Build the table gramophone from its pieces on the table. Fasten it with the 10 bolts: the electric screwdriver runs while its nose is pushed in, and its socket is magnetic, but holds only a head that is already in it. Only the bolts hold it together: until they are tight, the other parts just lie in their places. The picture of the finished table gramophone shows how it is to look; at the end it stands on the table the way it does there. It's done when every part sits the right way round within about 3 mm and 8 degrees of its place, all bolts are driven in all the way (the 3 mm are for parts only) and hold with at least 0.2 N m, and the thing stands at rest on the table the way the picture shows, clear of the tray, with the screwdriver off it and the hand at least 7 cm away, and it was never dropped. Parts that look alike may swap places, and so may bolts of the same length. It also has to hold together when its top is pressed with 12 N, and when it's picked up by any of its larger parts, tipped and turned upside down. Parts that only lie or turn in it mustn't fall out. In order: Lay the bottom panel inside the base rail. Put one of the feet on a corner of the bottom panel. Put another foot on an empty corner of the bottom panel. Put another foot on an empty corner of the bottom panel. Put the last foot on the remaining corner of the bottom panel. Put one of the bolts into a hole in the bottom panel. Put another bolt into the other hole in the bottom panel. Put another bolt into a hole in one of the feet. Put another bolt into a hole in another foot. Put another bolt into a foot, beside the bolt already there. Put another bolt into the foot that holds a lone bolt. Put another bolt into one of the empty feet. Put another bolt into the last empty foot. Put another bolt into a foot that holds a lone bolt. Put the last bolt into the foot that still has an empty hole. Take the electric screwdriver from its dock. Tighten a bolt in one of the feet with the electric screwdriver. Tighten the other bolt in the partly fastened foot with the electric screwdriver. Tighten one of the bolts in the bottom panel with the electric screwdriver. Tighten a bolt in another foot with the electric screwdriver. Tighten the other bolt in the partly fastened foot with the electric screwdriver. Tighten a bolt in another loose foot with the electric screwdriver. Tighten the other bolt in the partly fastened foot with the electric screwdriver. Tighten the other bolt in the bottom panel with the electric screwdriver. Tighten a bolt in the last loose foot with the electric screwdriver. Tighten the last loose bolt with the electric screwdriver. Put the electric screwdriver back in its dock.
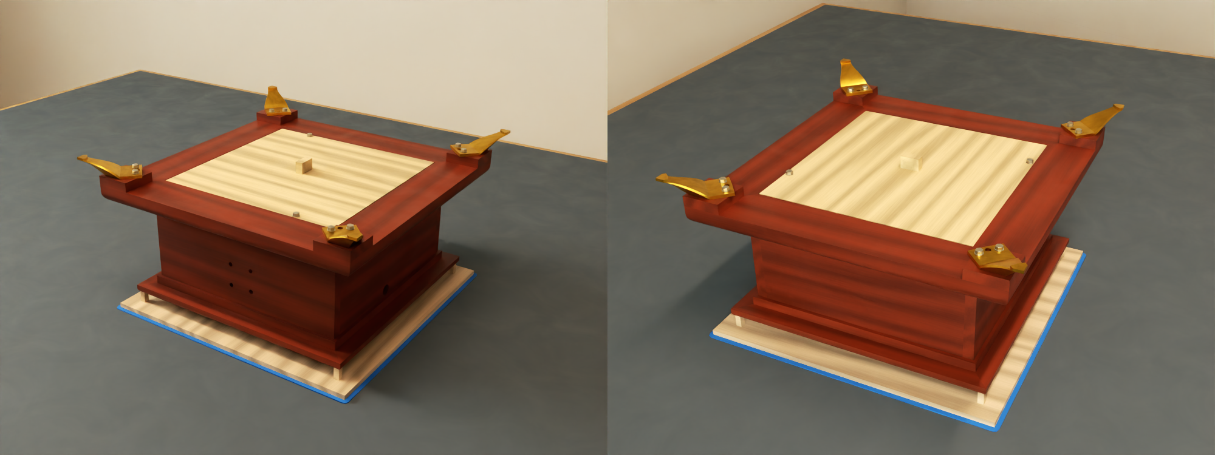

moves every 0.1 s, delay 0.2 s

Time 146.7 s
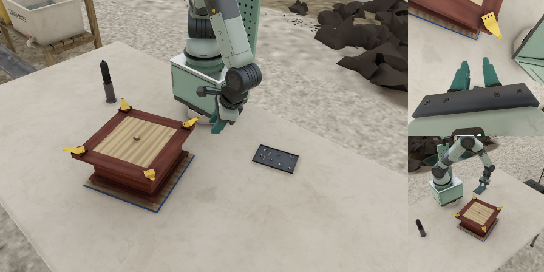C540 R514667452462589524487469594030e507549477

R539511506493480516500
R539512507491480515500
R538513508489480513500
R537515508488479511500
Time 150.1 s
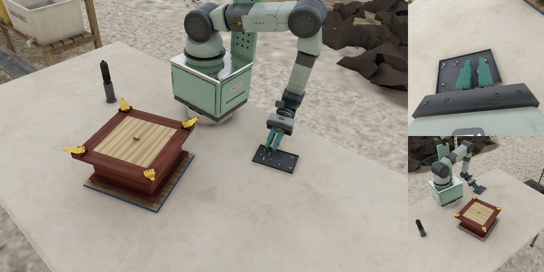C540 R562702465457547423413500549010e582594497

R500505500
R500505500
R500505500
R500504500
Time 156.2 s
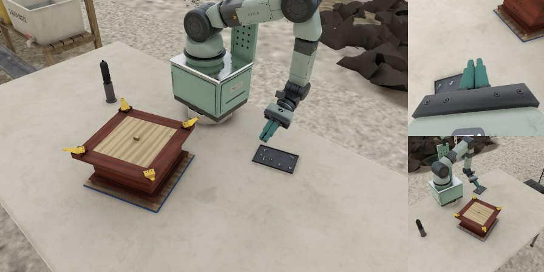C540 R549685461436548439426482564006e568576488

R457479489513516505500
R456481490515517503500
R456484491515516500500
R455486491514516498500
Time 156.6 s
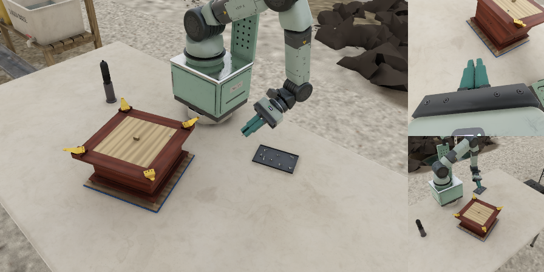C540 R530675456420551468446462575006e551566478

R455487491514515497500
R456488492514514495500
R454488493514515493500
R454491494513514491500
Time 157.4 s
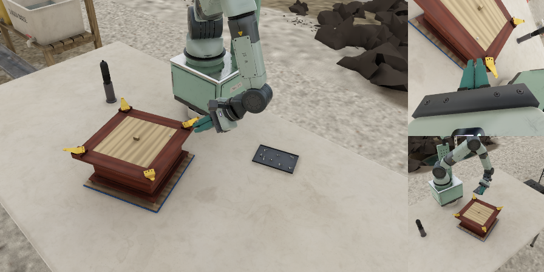C540 R491665449430567527469438572006e509556470

R455497495505511484500
R455498495503510484500
R455500496501509483500
R455502497499508482500
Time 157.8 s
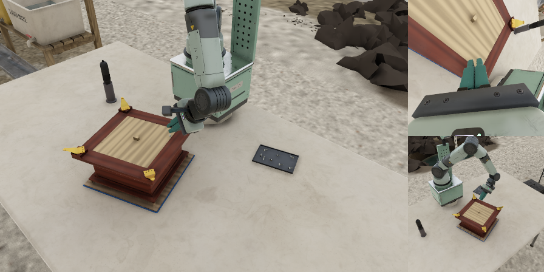C540 R472663447453576544467438572006e488555472

R455502497496508482500
R456501497493508483500
R457501497491507484500
R456504497489506485500
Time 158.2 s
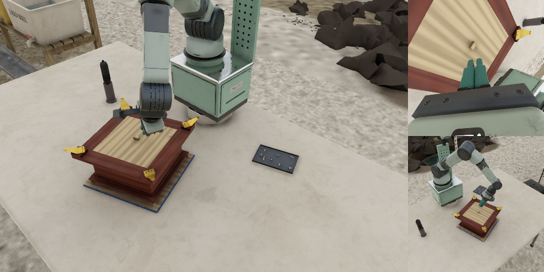C540 R452664445481587546462450578006e468557478

R455506497486505486500
R455507497483505488500
R456509497480505491500
R464510497482504494500
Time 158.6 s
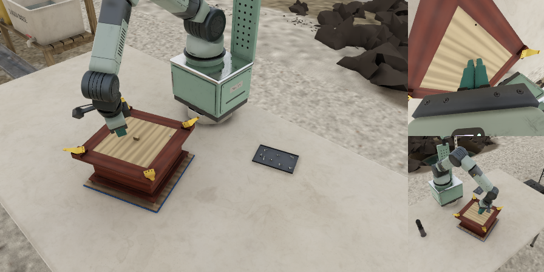C540 R433666444505595530460474588006e450561488

R473511499486502497500
R485509500491501499500
R496505500
R500503500
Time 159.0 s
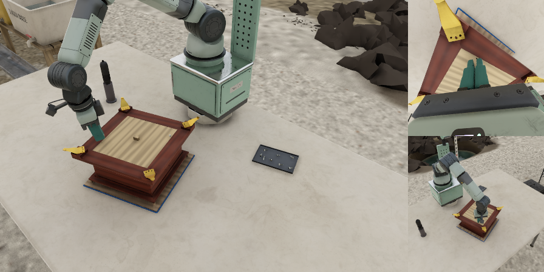C540 R419670443514599506463500593006e440563498

hold
hold
hold
hold
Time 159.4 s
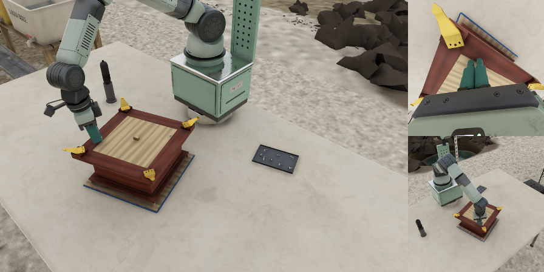C540 R419671443514599505464500593006e440564498

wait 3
R500502500
R500504500
R500504500
R500503500
R500503500
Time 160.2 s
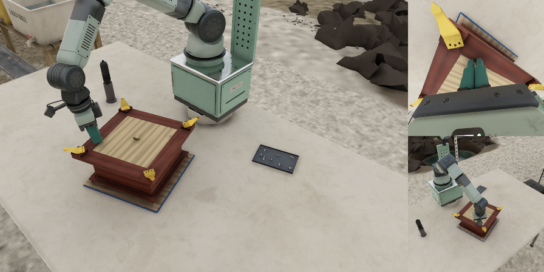C540 R419672443514599505464500593006e440564497

R500503500
R500503500
R499503500
hold
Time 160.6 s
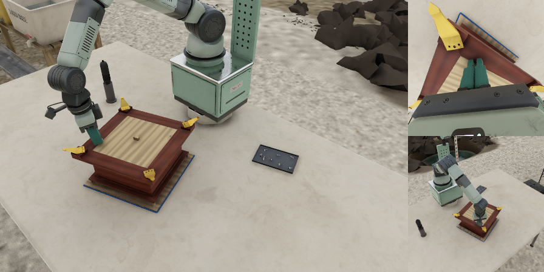C540 R419673443514599505464500593006e439565497

hold
hold
hold
hold
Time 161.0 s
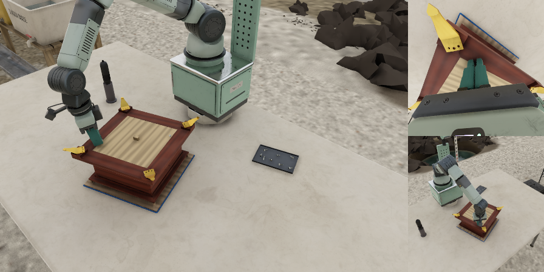C540 R418674443514599505464500593006e439565497

hold
hold
hold
hold
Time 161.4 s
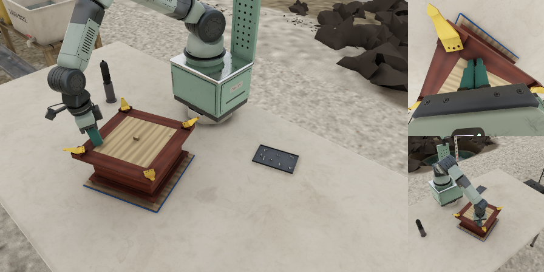C540 R418674443514599505464500593006e439565497

hold
hold
hold
hold
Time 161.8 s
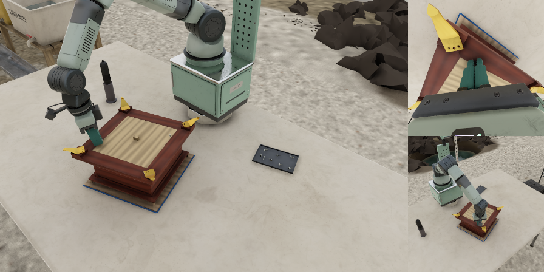C540 R418674443514599505464500593006e439565497

hold
hold
hold
hold
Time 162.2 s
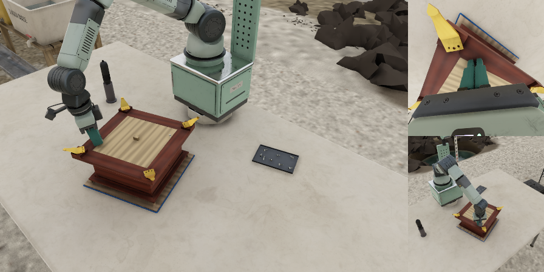C540 R418674443514599505464500593006e439565497

hold
hold
hold
hold
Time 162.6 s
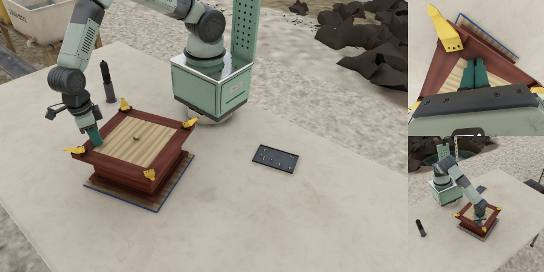C540 R418674443514599505464500593006e439565497

hold
hold
hold
hold
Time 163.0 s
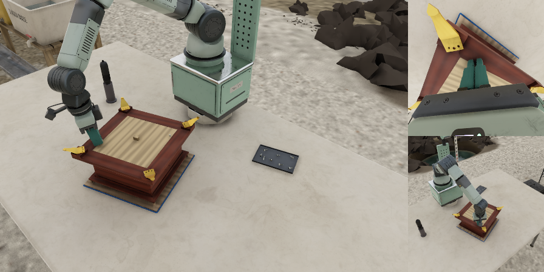C540 R418674443514599505464500593006e439565497

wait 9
R500500500500500500514
R500500500500500500505
hold
hold
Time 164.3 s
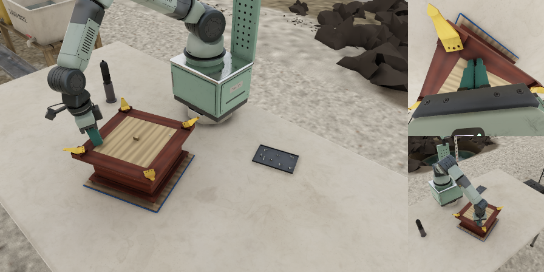C540 R418674443514599505464500593007e439565497

R500499499
R500498499
R501494500
R502490501
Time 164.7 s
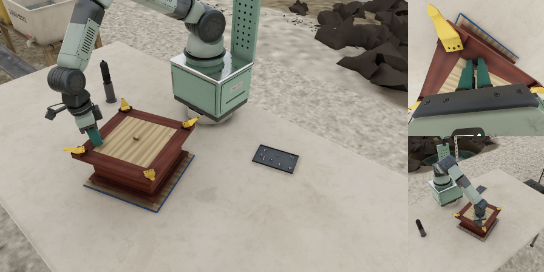C540 R418674443514599505464500593011e439565497

R512488502504504499519
R529488504510511497500
R543489505513515497500
R548491506515516499500
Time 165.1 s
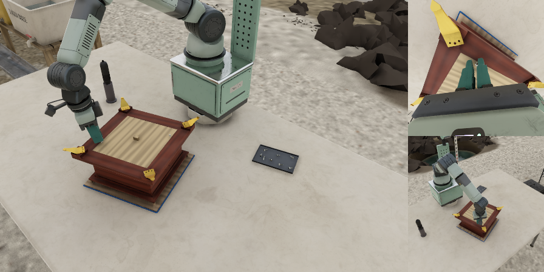C540 R422670443516598509468497595019e443562496

R549494506515515500500
R550496506515513501500
R551497506515513503500
R551499506514512505500
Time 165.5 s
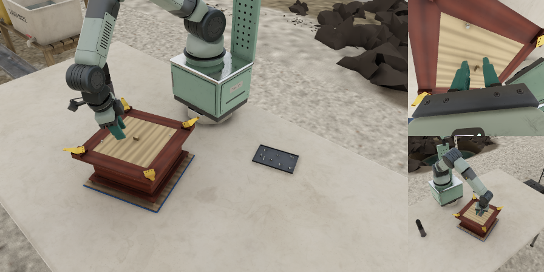C540 R446666446521594527492474596030e453557489

R550500506514511506500
R551500505514511507500
R550500505513510508500
R551501505512509509500
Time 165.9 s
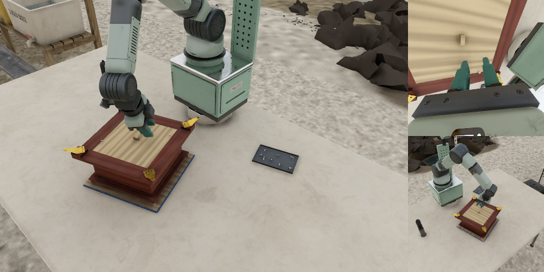C540 R465666449519589542510456589030e466556480

R552502505512509510500
R552504506512509511500e537507479
R550505505511508512500
R549505504511507513500
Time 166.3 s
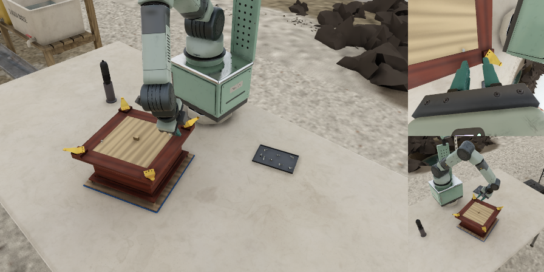C540 R487666451513582555529444577030e481557472

R549506504510507514500
R549509505509507515500
R550510505508506516500
R547510506508505517500
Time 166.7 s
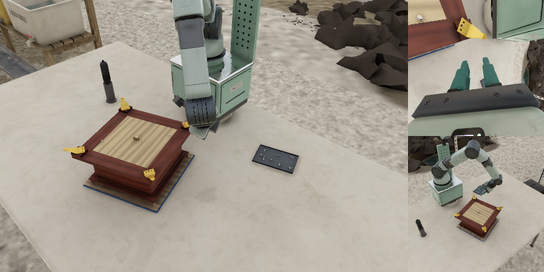C540 R509669453503575566550441564030e498563464

R547512507507505518500
R546515506506504519500
R546517505505503519500
R544520503504503520500
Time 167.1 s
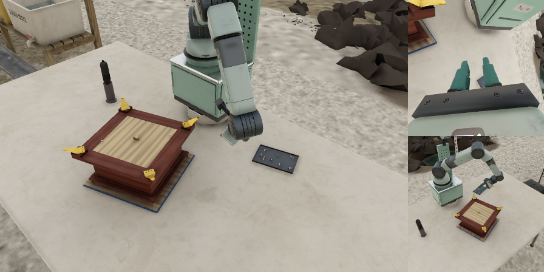C540 R530674456490566575569451553030e518574459

R541522502502503521500
R540525504501502522500
R534528504500501522500
R532532504499500522500
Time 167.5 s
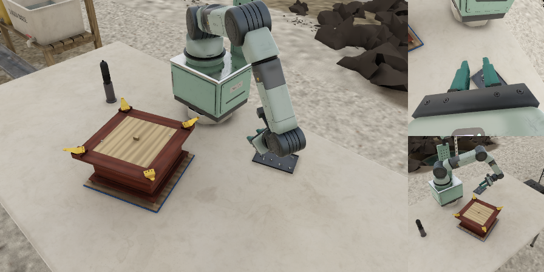C540 R549683457474556578583472548030e538592458

R524533502498500518500
R514532501499500510500
R505525500500500504500
R502514500
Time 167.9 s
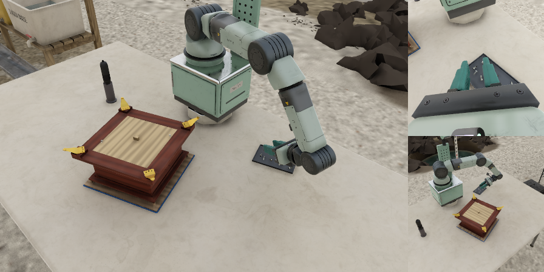C540 R561696459458547578588498548030e551615462

R501506500
R500502499
hold
hold
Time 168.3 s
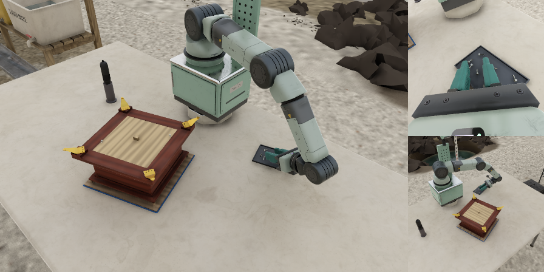C540 R562702459457546578588500548030e552620462

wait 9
R500500500500500500480
hold
R499500500
R499501500
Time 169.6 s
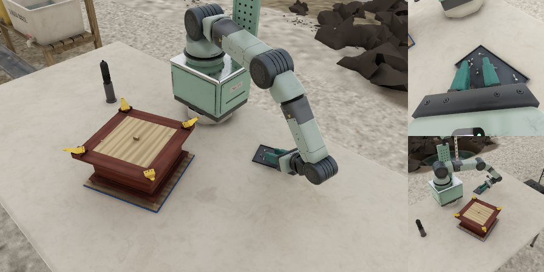C540 R562702459458547578588500548030e552620462

R500502500
R500505500
R500506500
R500506500
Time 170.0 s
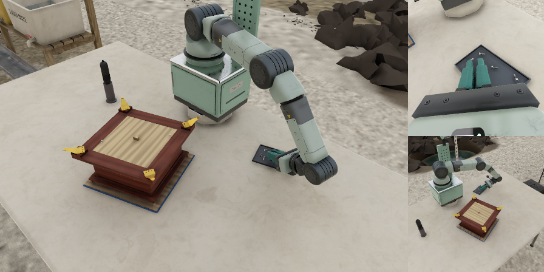C540 R562703459458547578588500548010e552621462

R500505500
R500504500
R500504500
R500503500
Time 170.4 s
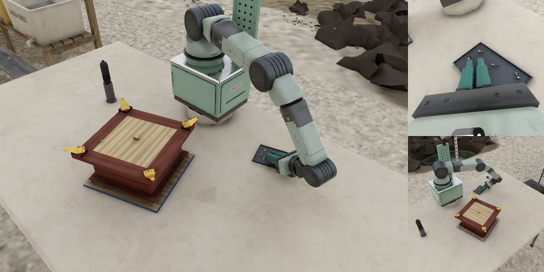C540 R562705459458547578588500548010e552623462

R500502500
R500502500
R500500500
hold
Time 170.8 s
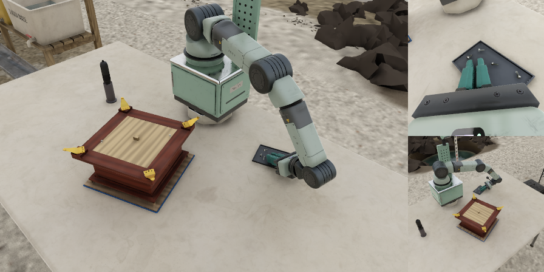C540 R562706459458546578588500548010e552624463

hold
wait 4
R500501500
R500502500499500500490
hold
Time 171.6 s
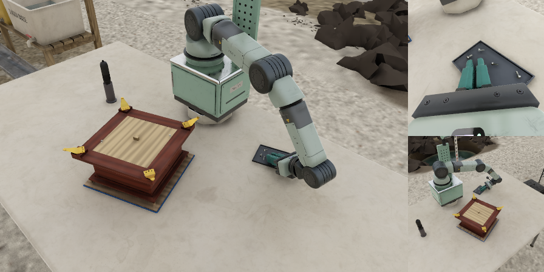C540 R562706459458547578588500548010e552624463

R500502500500500500500
hold
hold
hold
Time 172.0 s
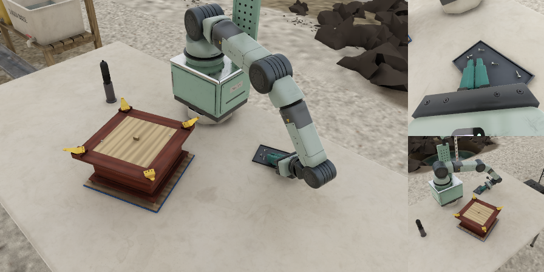C540 R562706459457546578588500548006e552624463

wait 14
R500501501
R500499501
R499495500
R497489499
R488485495494503498500
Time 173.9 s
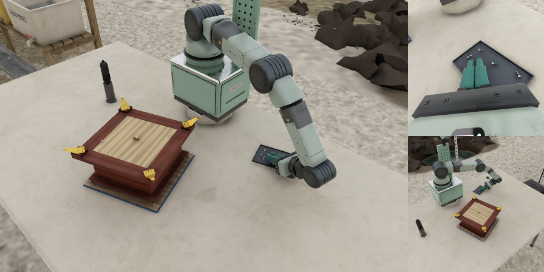C540 R562706459458547578588500548006e552623462

R476483489486508496500
R466483484482512496500
R462484481481512496500
R460484479482511497500
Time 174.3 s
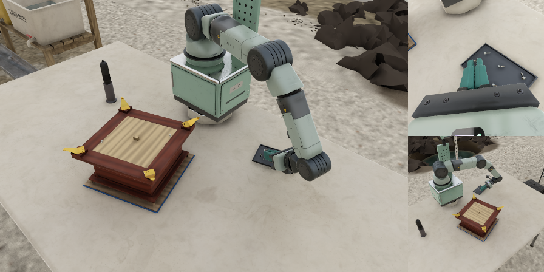C540 R555699456465558574591502541006e544602459

R460484479483510497500
R458485479483510498500
R457485480483510498500
R459486481484509499500
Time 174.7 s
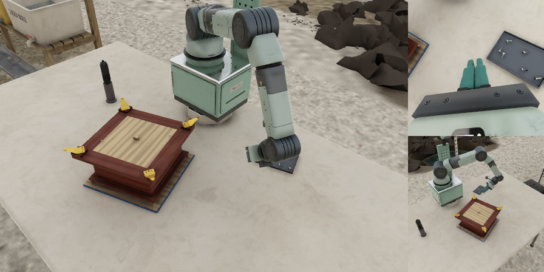C540 R537693447480578560597506524006e531580460

R458485481484509499500
R458484481484509499500
R459484480485509500500
R458484479485510500500
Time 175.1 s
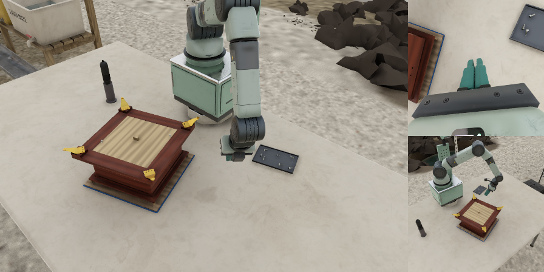C540 R519686438490591541599508508006e518566464

R457484479484510500500
R455484479483510501500
R455483479483510501500
R457483479484509501500
